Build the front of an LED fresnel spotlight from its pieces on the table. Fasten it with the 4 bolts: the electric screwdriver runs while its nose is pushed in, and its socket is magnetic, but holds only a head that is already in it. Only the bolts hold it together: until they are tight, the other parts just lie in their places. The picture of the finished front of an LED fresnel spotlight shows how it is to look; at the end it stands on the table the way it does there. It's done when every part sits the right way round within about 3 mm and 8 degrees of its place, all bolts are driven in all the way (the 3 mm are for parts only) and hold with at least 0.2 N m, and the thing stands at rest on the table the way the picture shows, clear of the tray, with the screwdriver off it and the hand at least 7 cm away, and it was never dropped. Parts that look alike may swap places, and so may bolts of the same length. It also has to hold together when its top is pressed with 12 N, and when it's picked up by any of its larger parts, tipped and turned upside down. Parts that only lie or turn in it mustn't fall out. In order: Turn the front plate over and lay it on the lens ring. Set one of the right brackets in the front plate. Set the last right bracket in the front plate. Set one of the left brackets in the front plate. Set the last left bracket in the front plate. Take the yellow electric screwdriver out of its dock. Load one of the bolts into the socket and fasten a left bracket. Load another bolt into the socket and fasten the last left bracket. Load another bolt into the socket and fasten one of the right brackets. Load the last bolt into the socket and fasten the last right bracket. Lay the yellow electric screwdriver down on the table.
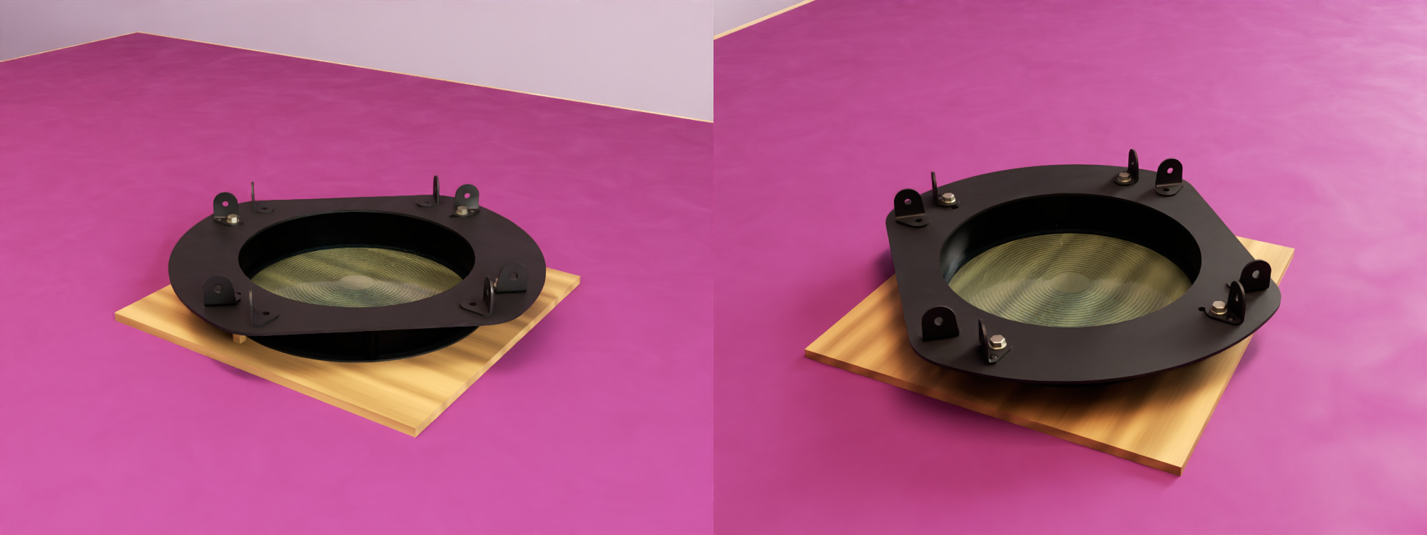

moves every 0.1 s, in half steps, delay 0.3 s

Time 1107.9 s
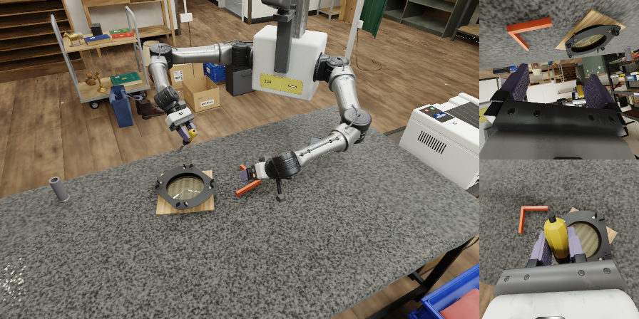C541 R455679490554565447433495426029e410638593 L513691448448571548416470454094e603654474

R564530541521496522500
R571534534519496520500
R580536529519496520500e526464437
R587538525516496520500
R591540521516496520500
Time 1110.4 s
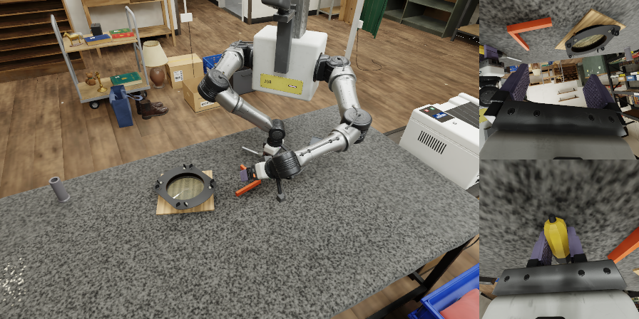C541 R538736519496600505444502417029e474641525 L513690448448571548416470454094e603654474

hold
hold
hold
R499500501500500500531
hold
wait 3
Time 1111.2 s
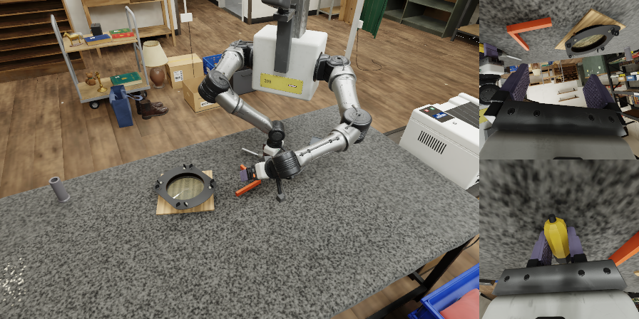C541 R538737519496600504444501417029e475642525 L513691448448571548416470454094e603654474

hold
hold
hold
R500496500
R500482500
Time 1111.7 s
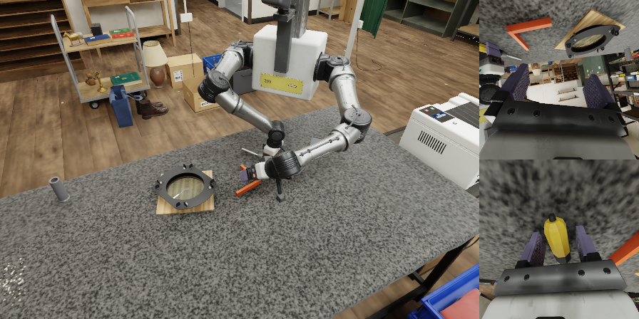C541 R538737519496600504444501417058e475642525 L513691448448571548416470454094e603654474

R500464500500500500534
R500442500
R499426499
R499410499e486432514
R499400499
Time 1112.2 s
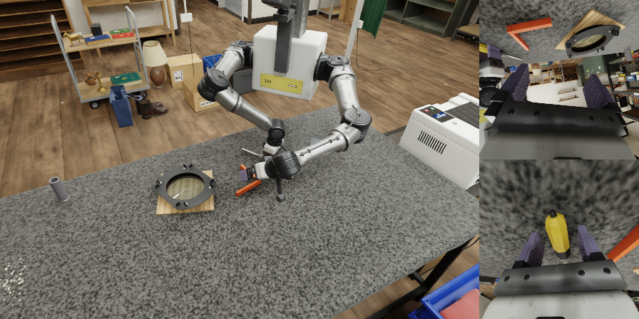C541 R538733519496600504444501417060e474639525 L513691448448571548416470454094e603654474

R499396499
R497406497
R499430499
R500456500
R501480501
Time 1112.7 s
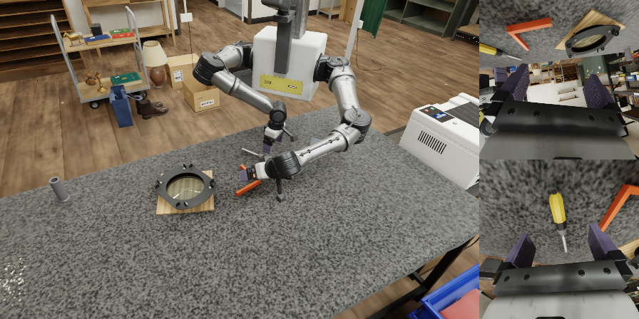C541 R537710519496600504444501417094e470623529 L513690448448571548416470454094e603654474

hold
R500500500
hold
hold
hold
